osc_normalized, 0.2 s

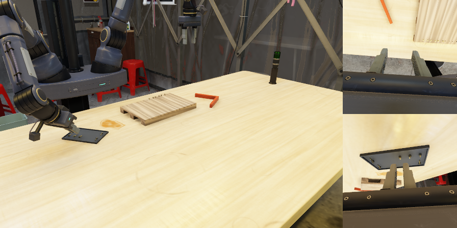R 493 -205 47, -32 58 -75, -86 -51 -2, 12. L 399 450 302, 0 0 -100, 1 -100 0, 48. Base. Camera 1380 -455 477, -72 57 -40, 63 78 0

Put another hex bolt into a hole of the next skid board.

[0.001, -0.017, -0.029, 0.000, 0.030, -0.018, 0.78, 0.000, 0.000, 0.000, 0.000, 0.000, 0.000, 0.13, 0.000, 0.000, 0.000]
